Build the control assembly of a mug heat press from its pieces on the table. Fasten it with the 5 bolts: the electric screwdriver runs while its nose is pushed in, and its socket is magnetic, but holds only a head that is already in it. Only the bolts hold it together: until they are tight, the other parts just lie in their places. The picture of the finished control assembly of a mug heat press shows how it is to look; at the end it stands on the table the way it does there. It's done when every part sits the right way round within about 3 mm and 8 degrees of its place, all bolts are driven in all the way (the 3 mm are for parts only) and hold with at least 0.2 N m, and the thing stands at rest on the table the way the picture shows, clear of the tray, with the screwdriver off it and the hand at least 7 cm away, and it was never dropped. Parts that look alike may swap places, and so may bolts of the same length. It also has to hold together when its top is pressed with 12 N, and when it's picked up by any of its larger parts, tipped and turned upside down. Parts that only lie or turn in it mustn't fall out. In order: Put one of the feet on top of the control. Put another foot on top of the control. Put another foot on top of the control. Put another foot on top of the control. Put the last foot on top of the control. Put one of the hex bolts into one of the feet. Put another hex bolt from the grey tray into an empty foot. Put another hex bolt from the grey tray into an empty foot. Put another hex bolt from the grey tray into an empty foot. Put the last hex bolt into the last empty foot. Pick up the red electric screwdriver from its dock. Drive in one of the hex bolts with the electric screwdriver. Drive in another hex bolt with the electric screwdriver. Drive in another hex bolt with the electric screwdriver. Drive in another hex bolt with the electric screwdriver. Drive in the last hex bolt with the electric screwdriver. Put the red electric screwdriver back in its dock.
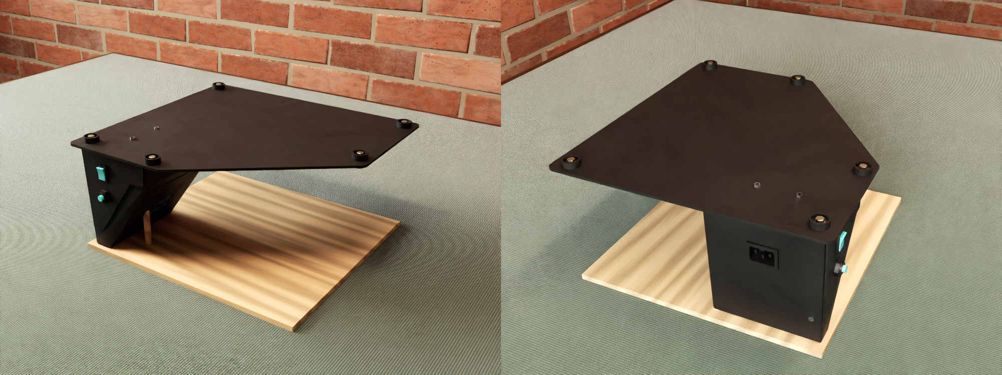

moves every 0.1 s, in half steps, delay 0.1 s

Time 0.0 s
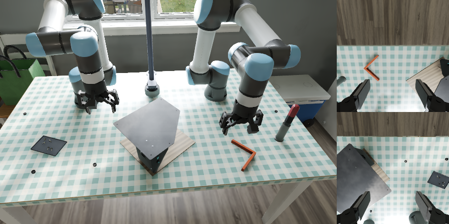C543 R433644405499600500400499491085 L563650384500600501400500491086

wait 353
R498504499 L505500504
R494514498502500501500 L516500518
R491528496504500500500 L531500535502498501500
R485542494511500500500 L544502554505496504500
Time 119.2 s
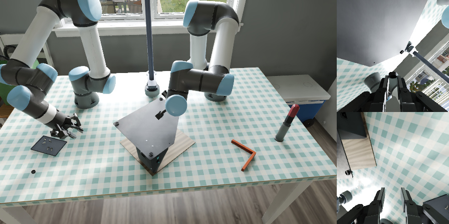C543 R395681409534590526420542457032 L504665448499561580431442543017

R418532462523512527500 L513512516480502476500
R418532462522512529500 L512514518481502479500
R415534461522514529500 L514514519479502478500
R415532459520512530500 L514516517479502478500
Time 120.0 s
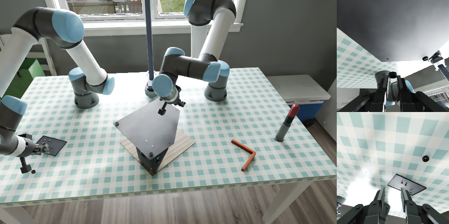C543 R359694393505586551402514485032 L509671455524577559419483556017

R440536472509506519500 L504520506482500486500
R459534480505502513500 L503520503489500491500
R479532489 L501520503
R493526497 L500516500498500499500
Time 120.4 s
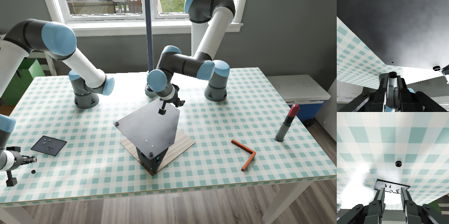C543 R345701387495582558400501491032 L510675456532581548418499557017

R500518500499500502500 L500512500
R501510498 L500506500
hold
L500500500
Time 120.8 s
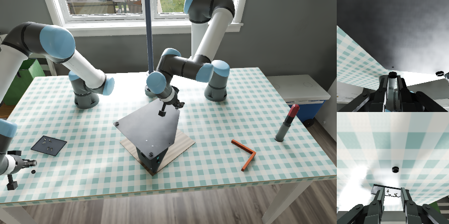C543 R345705387494581558400500491032 L510678456533582547418500557017

hold
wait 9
L501502498501500498500
L500502496503500497500
hold
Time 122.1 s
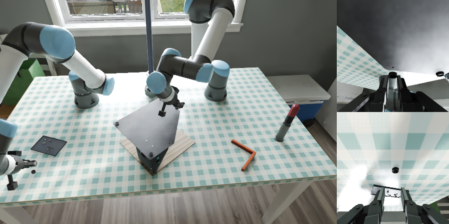C543 R345705387494581558400499490032 L510678456533581548418500557017

L501502498
hold
L501502498
L500502500
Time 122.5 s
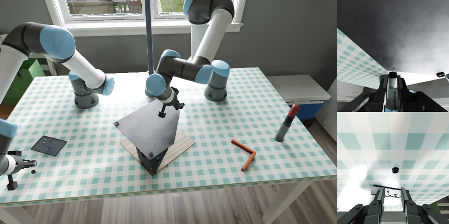C543 R345705387494581558400499490032 L510678455534581549418500557017

L500504500
hold
hold
L500500500
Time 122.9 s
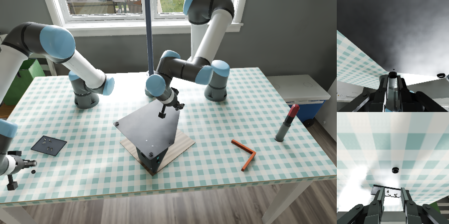C543 R345705387494581558400499490032 L510679455534581549418500557017

L500502500
hold
L500502500
L500502500
hold
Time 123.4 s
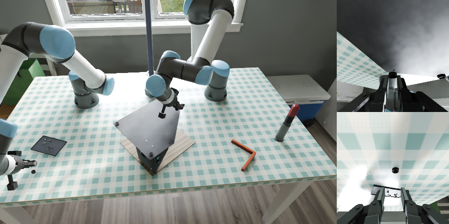C543 R345705387494581558400499490032 L510679455534581549418500557017

L500502500
hold
L500502500
L500502500
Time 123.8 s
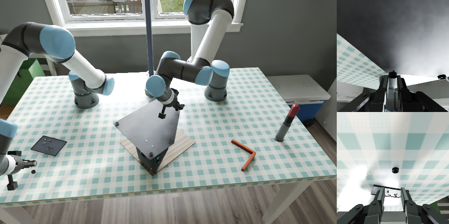C543 R345705387494581558400499490032 L510680455534581549418500557017

L500502500
L500502500
L500502500
L500502500
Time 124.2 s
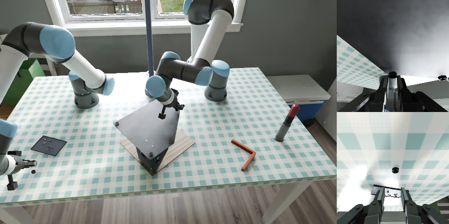C543 R345705387494581558400499490032 L510680455534581549418500557017

L500502500
L500502500500500500515
L500502500500500500511
L500500500
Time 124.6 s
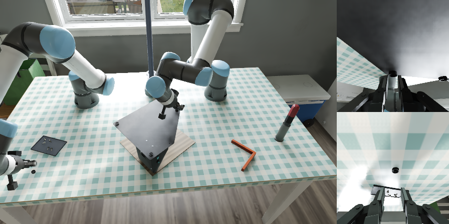C543 R345705387494581558400499490032 L510681455534580549418500557031

L500498500
L500492500
L500492500
hold
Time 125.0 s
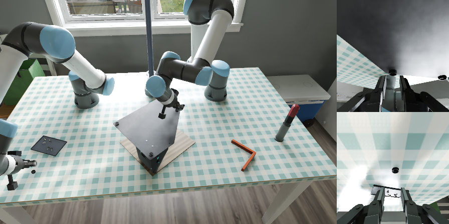C543 R345705387494581558400499490032 L510680455534581549418500557028

hold
L500500500
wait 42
R498508499
R494522498
R492532499
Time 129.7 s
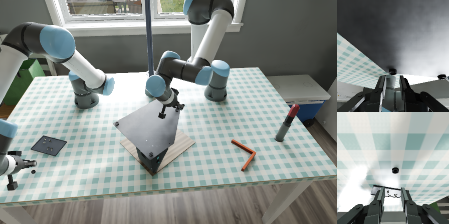C543 R344706387494582558400499490032 L510680455534581549418500557028

R494534499
R496530498
R498526499
R500522500
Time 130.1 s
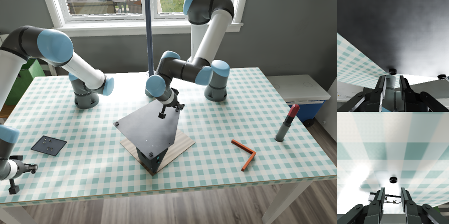C543 R343713386494581558400499491032 L510680455534581549418500557028

R500514500
R500508500
hold
hold
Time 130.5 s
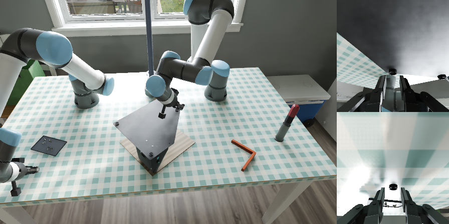C543 R343716386494581558400499490032 L510680455534581549418500557028

R500500500500500500477
hold
hold
R500500500
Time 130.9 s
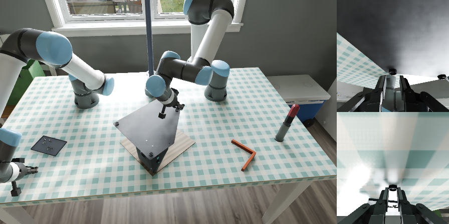C543 R343716386494581558400499490017 L510680455534581549418500557028

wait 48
L500500500500500500482
hold
hold
hold
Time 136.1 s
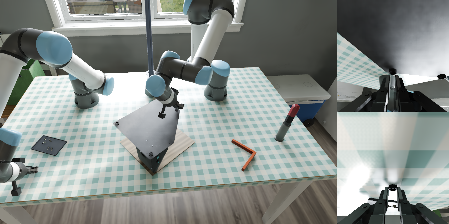C543 R343716386494581558400499490017 L510680455534581549418500557010

hold
L500496500
L500492500
L500492500
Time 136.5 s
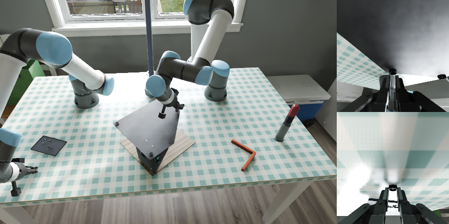C543 R343716386494581558400499490017 L510679455534581549418500557009

hold
hold
hold
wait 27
L500500500500500500519
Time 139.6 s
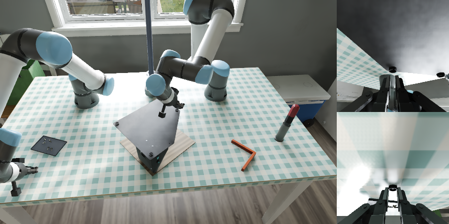C543 R343716386494581558400499490017 L510678455534581549418500557009

hold
hold
hold
L500504500
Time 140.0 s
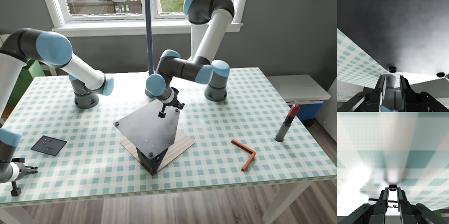C543 R343716386494581558400499490017 L510678455534581549418500557029

L500512500
L500516500
L500514500
L500508500
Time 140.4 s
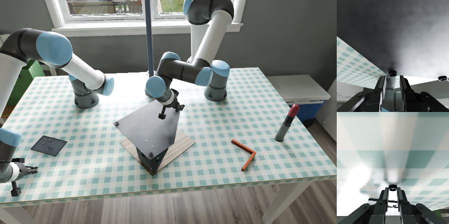C543 R343716386494581558400499490017 L510681455534580549418500557028

hold
hold
L500500500500500500481
hold
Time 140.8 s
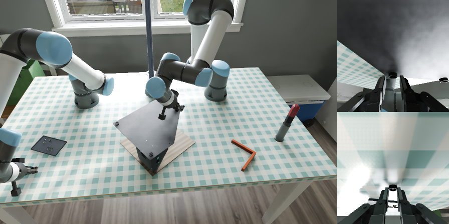C543 R343716386494581558400499490017 L510682455534580549418500557028

hold
L500500500
hold
L500496500
L500492500
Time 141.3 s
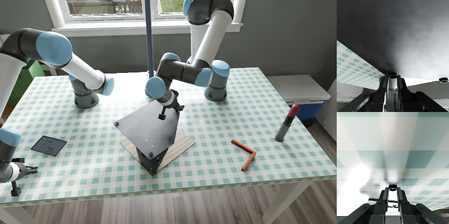C543 R343716386494581558400499490017 L510682455534580549418500557017

L500492500
hold
hold
hold
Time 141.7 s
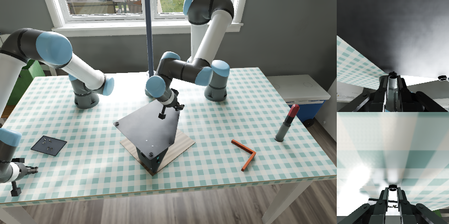C543 R343716386494581558400499490017 L510680455534580549418500557017

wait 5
L499502502
L497502503498500499500
L497502501
L500502500
hold
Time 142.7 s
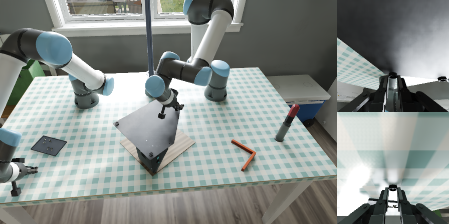C543 R343716386494581558400499490017 L510681456534581548418501557017

L500502500
hold
L500502500
hold
L500502500
L500502500
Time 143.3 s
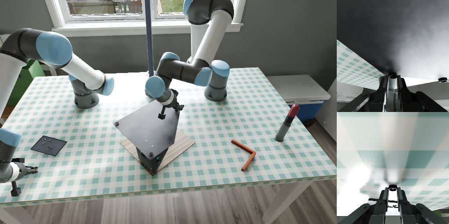C543 R343716386494581558400499490017 L510681456534581548418501557017

L500502500
L500502500
L500502500500500500515
L500502500500500500511
hold
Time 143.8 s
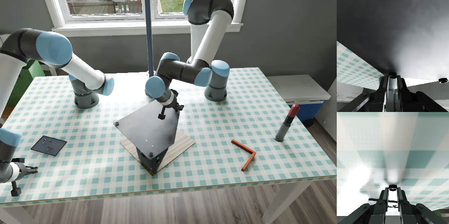C543 R343716386494581558400499490017 L510682456534581548418501557017

hold
L500496500
hold
L500496500
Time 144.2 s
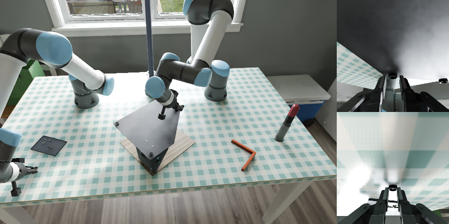C543 R343716386494581558400499490017 L510682456534581548418501557028

hold
hold
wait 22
R500498500
R500486500 L500488500
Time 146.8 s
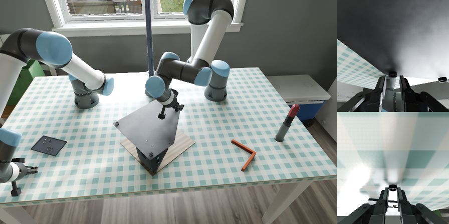C543 R343716386494581558400499490017 L510681456534581548418501557028

R501468498 L500472500
R509454500 L512460498498500499500
R521450502 L525456498498498499500
R545450506 L546450494494496499500
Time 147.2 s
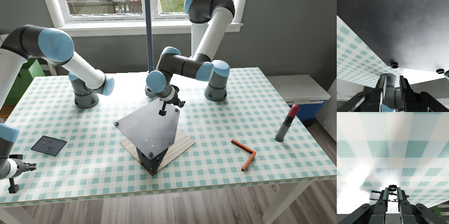C543 R345709386494582558400499490017 L512675456534581547418502557028

R572452510 L565446491491494500504
R590458509 L575446489488490502500
R598464510 L576446490487490501506
R602468511 L578446490487490501500
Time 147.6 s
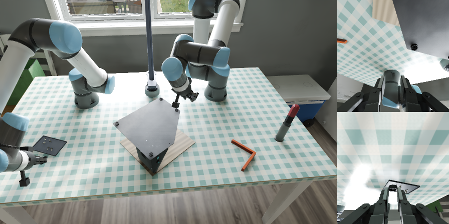C543 R361699388493582557400499490017 L526663453530585543414504551036

R604468512 L583448490487490501505
R602470511 L585454491487490501500
R604470510 L587456490487488501504
R603472508 L588462488487488501500
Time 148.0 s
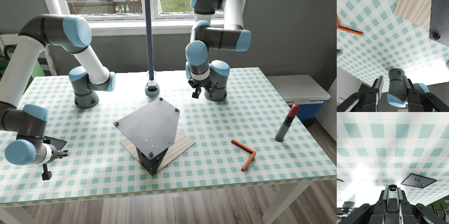C543 R384692390493582557401499490017 L544652451525590536410508543044

R603472508 L591468487487488501505
R603474510 L592472488488488502500
R604474510 L592476488488488502504
R607476509 L592480488487488501500
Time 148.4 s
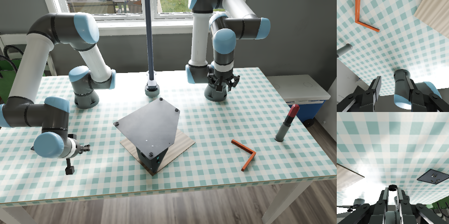C543 R407686393493582557401499490017 L564645449520593530406509534052

R607476509 L591482487487488501505
R607478509 L593484486488488503500
R607480509 L596488485488488503504
R604482510 L595492487488488503500
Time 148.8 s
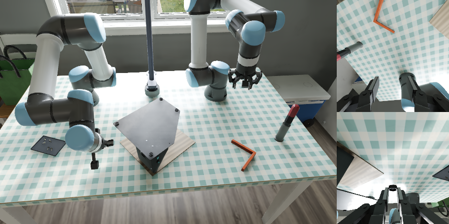C543 R430681395493582557401498490017 L584641446514596522403509523060

R606480511 L597494488488488503500
R605482509 L597500488488488503500
R605484509 L595508487488486503500
R609488510 L598516486488486503500
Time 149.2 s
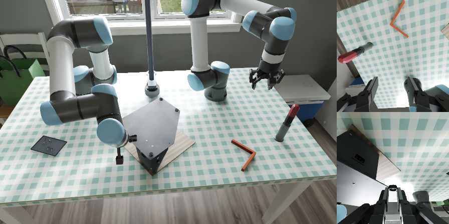C543 R454677397493582557400499490017 L606641443509599514401507513059

R606488511 L595520487489488504504
R606488511 L592526488489488504500
R607490509 L591530487489486504500
R607492509 L588532488489488504500
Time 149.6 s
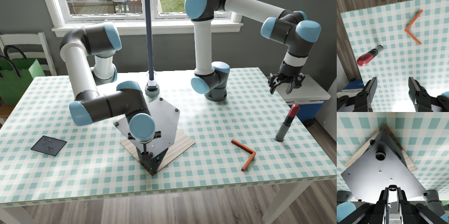C543 R477674399493582557400499490017 L626645441504600507400504502063

R603496510 L581532489489490504500
R584506508 L565526491492492503500
R563518506 L551520494495494502500
R534524502 L535514494498498499503
